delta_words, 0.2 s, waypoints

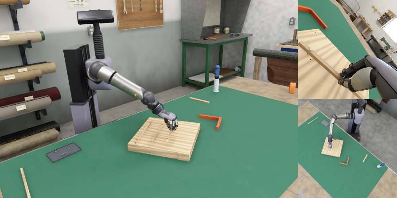R 91 576 1044, 12 99 4, 93 -10 -35, 0, tips 13 32 105, 20 43 105, 5 45 105, -9 35 51. Base. Camera 654, -2 37 93, 100 4 0

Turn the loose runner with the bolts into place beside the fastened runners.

R left 1 down 11 near 9 cw 4t501504499i500498499m499498499r500500501 B500500500
